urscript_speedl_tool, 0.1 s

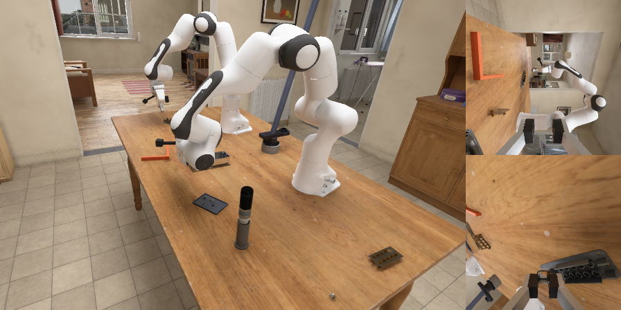R -415 525 1618, 26 86 -44, -28 50 82, 12. L -207 432 1025, -50 1 87, 0 -100 0, 21. Camera 630, 3 45 89, 100 -6 0

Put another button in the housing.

speedl(in_tool([0.011, -0.210, 0.082, 0.34, -0.08, 0.47]), a=5) # right
rq_move(255) # right
speedl(in_tool([0.000, 0.000, 0.000, 0.00, 0.00, 0.00]), a=5) # left
rq_move(187) # left
